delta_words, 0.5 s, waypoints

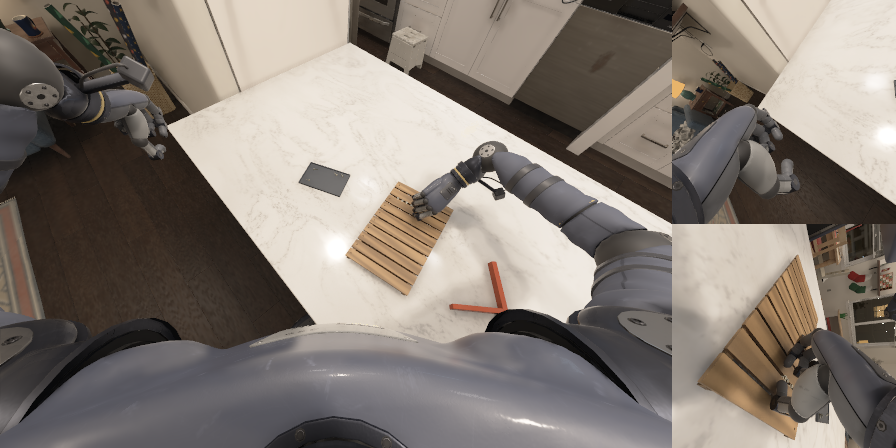R 245 583 361, -40 87 29, -58 0 -81, 10, tips 17 28 106, 18 63 108, 6 43 72, -10 40 62, -21 40 58. L -341 323 347, 0 100 0, 23 0 -97, 18, tips 17 -24 106, 17 -70 108, 6 -44 74, -10 -40 66, -22 -39 59. Base. Camera 596, 0 89 47, 100 0 0

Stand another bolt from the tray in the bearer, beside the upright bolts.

R left 8 up 17 away 6 tipnear 8 tipright 11 close 2t500503500i500500500m500500501r500500503l500499502 L right 0 tipaway 0 open 1t500500500i500500500m500500500r500500499l500500500 B500500500
